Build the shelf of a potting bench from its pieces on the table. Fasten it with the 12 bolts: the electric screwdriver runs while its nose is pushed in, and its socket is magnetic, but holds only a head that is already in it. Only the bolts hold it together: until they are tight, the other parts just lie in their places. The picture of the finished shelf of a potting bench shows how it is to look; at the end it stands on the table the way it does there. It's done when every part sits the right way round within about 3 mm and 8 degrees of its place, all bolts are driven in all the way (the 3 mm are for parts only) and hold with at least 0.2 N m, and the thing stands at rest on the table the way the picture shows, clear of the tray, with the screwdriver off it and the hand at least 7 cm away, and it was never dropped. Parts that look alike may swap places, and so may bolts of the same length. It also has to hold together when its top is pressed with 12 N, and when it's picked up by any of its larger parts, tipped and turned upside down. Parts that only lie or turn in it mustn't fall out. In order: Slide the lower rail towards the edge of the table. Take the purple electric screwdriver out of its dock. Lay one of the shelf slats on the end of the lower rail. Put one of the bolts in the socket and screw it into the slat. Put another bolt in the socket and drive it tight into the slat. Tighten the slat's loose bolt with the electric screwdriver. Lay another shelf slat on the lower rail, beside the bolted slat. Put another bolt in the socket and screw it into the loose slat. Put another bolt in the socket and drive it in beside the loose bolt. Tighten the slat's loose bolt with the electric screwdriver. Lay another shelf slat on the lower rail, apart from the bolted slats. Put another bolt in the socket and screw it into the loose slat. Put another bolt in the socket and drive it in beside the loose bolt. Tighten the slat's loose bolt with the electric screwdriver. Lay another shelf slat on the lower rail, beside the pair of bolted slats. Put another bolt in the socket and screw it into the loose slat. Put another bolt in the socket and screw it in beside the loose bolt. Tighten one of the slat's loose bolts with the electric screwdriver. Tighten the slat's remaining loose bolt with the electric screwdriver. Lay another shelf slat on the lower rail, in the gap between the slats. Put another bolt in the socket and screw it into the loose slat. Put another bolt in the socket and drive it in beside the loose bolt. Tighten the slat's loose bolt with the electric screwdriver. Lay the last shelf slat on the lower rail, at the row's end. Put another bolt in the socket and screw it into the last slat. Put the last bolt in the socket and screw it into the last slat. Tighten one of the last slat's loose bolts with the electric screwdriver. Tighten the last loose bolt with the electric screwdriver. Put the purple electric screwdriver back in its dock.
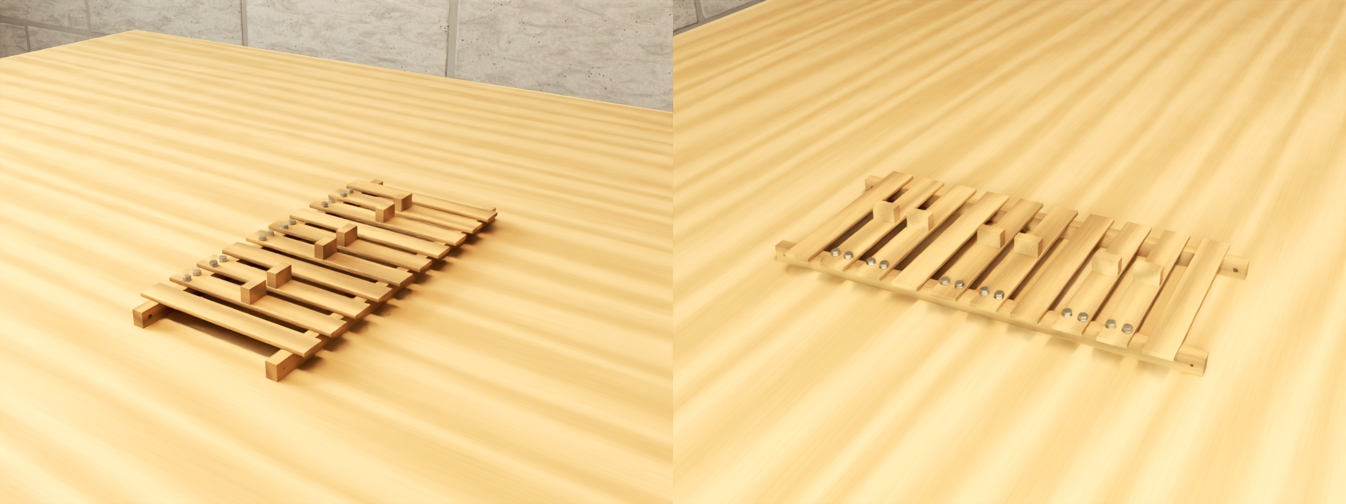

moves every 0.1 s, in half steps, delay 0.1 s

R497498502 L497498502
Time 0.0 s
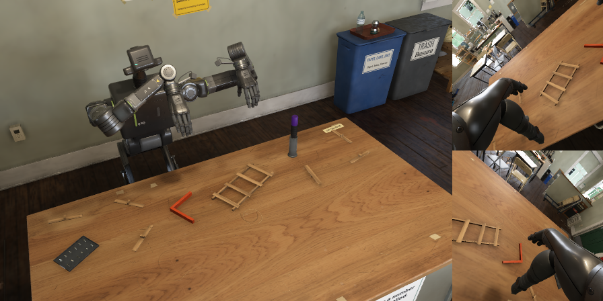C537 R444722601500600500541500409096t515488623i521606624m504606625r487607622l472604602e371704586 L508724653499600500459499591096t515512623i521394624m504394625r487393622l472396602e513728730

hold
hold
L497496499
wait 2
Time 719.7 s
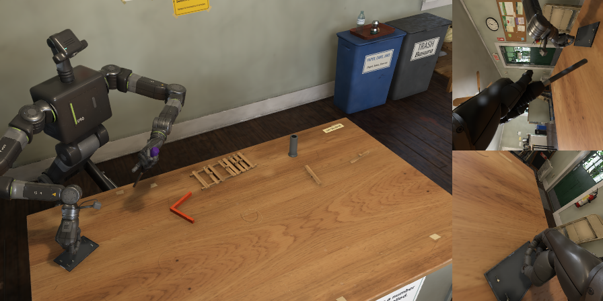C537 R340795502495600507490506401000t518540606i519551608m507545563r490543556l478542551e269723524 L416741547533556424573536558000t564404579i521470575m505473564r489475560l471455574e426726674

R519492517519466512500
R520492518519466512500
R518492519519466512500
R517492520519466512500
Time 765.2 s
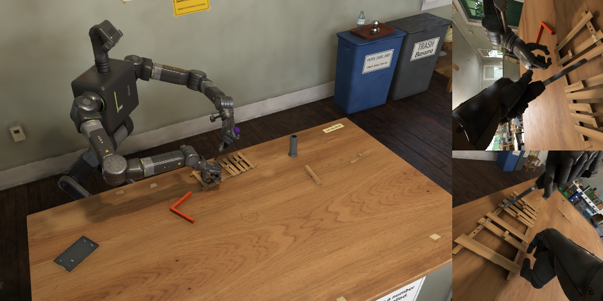C537 R464796593499600500587501549003t517534606i518560608m507544574r490540566l479539560e372738548 L495769618558572463548506588000t564404579i521470574m505473563r489475560l471455574e445732724

B456457434
B456458434
B459461439
B466467448
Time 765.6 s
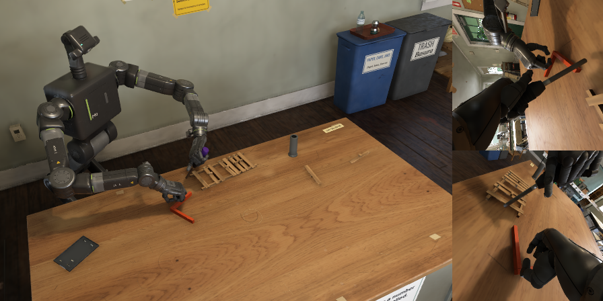C537 R424796560500600501595500533003t517534606i518560608m507544574r490540566l479539560e327738535 L459768580551572453563505578000t564404579i521470574m505473563r489475560l471455574e431732695

B476475462
B485485477
hold
hold
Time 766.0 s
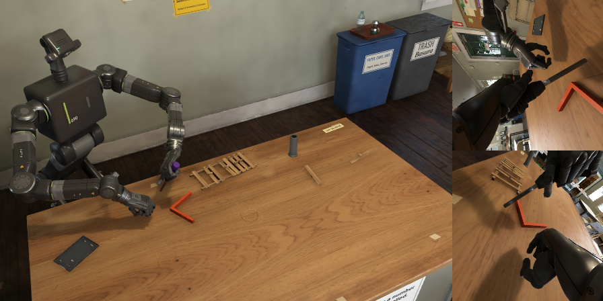C537 R397796545500600501598499521003t517534606i518560608m507544574r490540566l479539560e298738531 L434768560546572448571505570000t564404579i521470574m505473563r489475560l471455574e419732677

hold
hold
hold
hold
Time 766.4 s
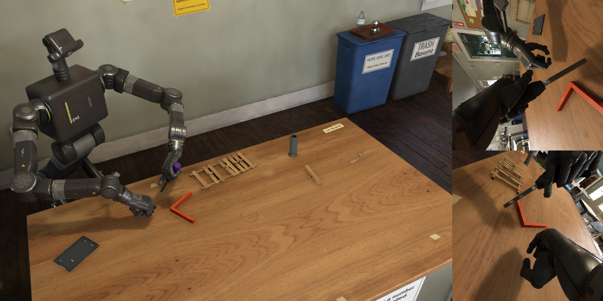C537 R398796545500600501598500521003t517534606i518560608m507544574r490540566l479539560e298738531 L436769561545572448571506570000t564404579i521470574m505473563r489475560l471455574e419732677

hold
hold
hold
hold
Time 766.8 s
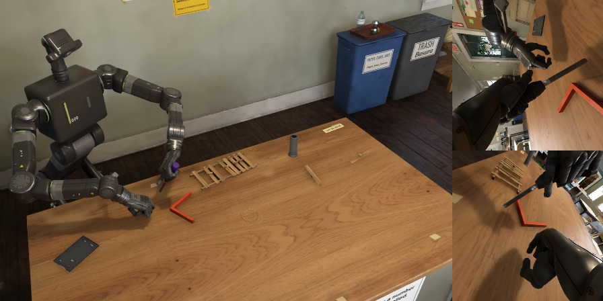C537 R397796545500600501598500521003t517534606i518560608m507544574r490540566l479539560e298738531 L435768560545572448572505570000t564404579i521470574m505473563r489475560l471455574e419732677

hold
hold
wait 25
R495498499 L496494500
R483498491500496500500 L487486498497500502500
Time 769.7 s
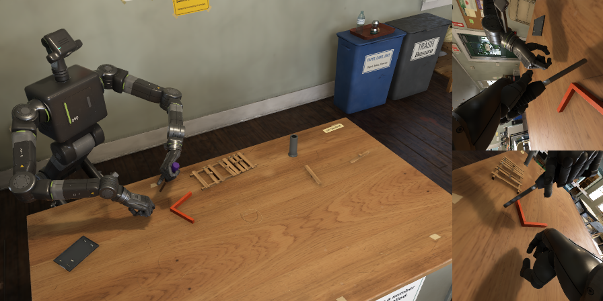C537 R397796545500600501598500521003t517534606i518560608m507544574r490540566l479539560e298738531 L435768560545572448572506570000t564404579i521470574m505473563r489475560l471455574e419732677

R466500478500494500500 L473472493493502504500
R446500462500490500500 L455456487487504505500
R429502449500486500500 L442444480483506507500
R419500441500484500500 L439440478482506508500
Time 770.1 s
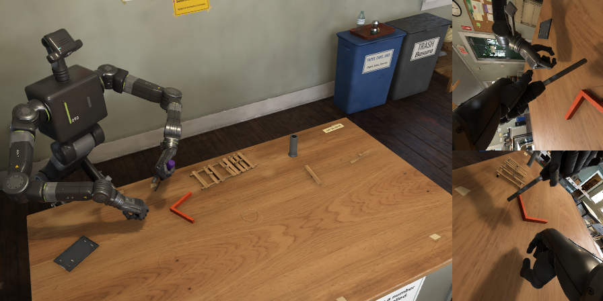C537 R390796540500600501597500526003t517534606i518560608m507544574r490540566l479539560e292738530 L429762558543570442573512568000t564404579i521470574m505473563r489475560l471455574e419732677

R416500435500482500500 L436438477480506509500
R414504436500482500500 L433438476480506509500
R415506438500484500500 L435438475480506509500
R416506440500484500500 L440436477480504509500
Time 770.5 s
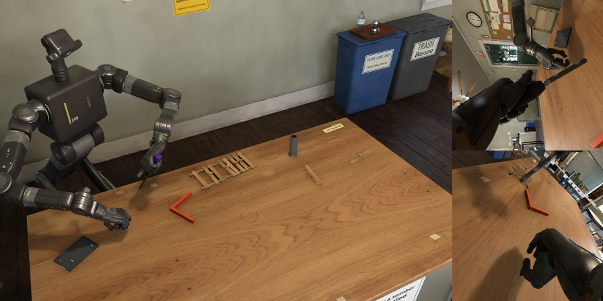C537 R374797527500600501593500537003t517534606i518560608m507544574r490540566l479539560e279736528 L416751552536564432574525563000t565404579i521470574m505473563r489475560l471455574e419732676

R419502441500484500500e457486497 L450444478483504507500
R419502441500482500500 L460460484487504505500
R416504440500482500500 L473474490
R413508442500482500500 L486486496497502502500
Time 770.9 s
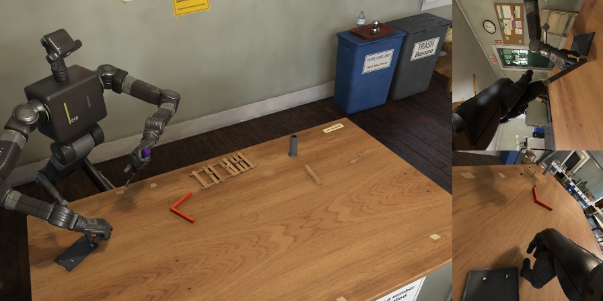C537 R358798514501600501588499547003t517534606i518560608m507544574r490540566l479539560e269733528 L406741547532557424574534557000t565404579i521470574m505473563r489475560l471455574e418733673

R416508443500484500500
R421506444499484503500
R431504450499486503500
R448500458500488500500 L500498504
